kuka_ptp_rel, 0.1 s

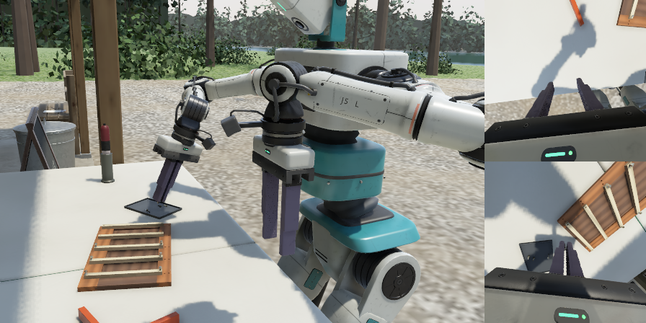R joints 71 53 -85 129 53 -88 141, 431 -209 841, 37 -7 -93, 85 44 30, 6. L joints 79 78 -68 127 95 -100 49, 341 330 938, 0 0 -100, 0 -100 0, 56. Torso joints 329. Base. Camera 656 948 1257, -36 -90 -26, -93 37 2

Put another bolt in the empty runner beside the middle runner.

R: PTP_REL {A1 0.44, A2 -8.00, A3 -2.87, A4 -2.86, A5 -2.37, A6 -6.12, A7 0.05}
R: GRIP(0.0)
L: PTP_REL {A1 0.07, A2 -0.06, A3 0.04, A4 0.03, A5 0.06, A6 -0.10, A7 0.09}
